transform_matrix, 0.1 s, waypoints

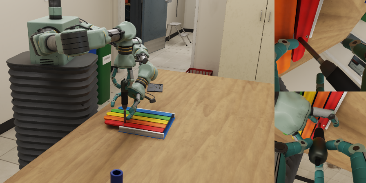R 420 -251 968, 0 0 -100, -27 -96 0, 28, tips 0 -25 144, 15 11 142, -21 9 143. L 419 -252 849, -38 -71 -59, 63 -67 39, 96, tips 0 56 147, 47 -27 146, -50 -29 147. Base. Camera 621 -1565 1421, -10 94 -34, 99 12 2
right matrix: 0.962 -0.275 0.004 0.420 -0.275 -0.962 -0.003 -0.251 0.004 0.002 -1.000 0.968; gripper: 0.028; thumb: 0.000 -0.025 0.144; index: 0.015 0.011 0.142; middle: -0.021 0.009 0.143
left matrix: 0.675 0.632 -0.381 0.419 0.223 -0.667 -0.711 -0.252 -0.704 0.395 -0.591 0.849; gripper: 0.096; thumb: 0.000 0.056 0.147; index: 0.047 -0.027 0.146; middle: -0.050 -0.029 0.147
base: 0.000 0.000 0.000

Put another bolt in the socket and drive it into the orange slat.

right matrix: 0.961 -0.277 0.002 0.420 -0.277 -0.961 0.008 -0.251 -0.001 -0.008 -1.000 0.971; gripper: 0.014; thumb: -0.001 -0.010 0.138; index: 0.003 0.003 0.136; middle: -0.002 -0.003 0.133
left matrix: 0.685 0.622 -0.379 0.419 0.213 -0.669 -0.712 -0.253 -0.697 0.407 -0.591 0.845; gripper: 0.103; thumb: 0.000 0.060 0.147; index: 0.051 -0.030 0.146; middle: -0.052 -0.030 0.146
base: 0.000 0.001 0.001
